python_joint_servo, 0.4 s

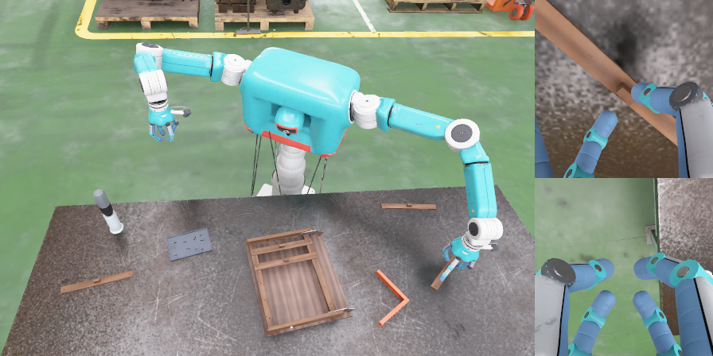R joints 89 77 -60 103 107 -104 71, 442 -330 271, 0 0 -100, 92 -39 0, 26, tips 0 -20 123, 20 0 123, 0 20 123, -20 0 123. L joints 80 100 -118 69 -55 58 41, 330 722 38, 0 1 -100, 35 94 0, 21, tips 0 17 123, 96 0 109, 0 -17 124, -91 0 113. Torso joints 356. Base. Camera 1127 331 1105, -61 -24 -76, -42 91 4
right.servo_j([1.559, 1.347, -1.047, 1.791, 1.865, -1.811, 1.248])
right.gripper.move(0.026)
right.move_thumb(0.000, -0.020, 0.123)
right.move_index(0.020, 0.000, 0.123)
right.move_middle(0.000, 0.020, 0.123)
right.move_ring(-0.020, 0.000, 0.123)
left.servo_j([1.402, 1.740, -2.068, 1.205, -0.964, 1.011, 0.718])
left.gripper.move(0.021)
left.move_thumb(0.000, 0.017, 0.123)
left.move_index(0.096, 0.000, 0.109)
left.move_middle(0.000, -0.017, 0.124)
left.move_ring(-0.091, 0.000, 0.113)
torso.move(0.356)
base.move(0.000, 0.000, 0.000)

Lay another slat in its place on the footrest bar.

right.gripper.move(0.027)
left.servo_j([1.366, 1.716, -2.066, 1.179, -0.919, 0.989, 0.688])
left.move_thumb(0.000, 0.017, 0.124)
left.move_middle(0.000, -0.017, 0.123)
left.move_ring(-0.095, 0.000, 0.109)
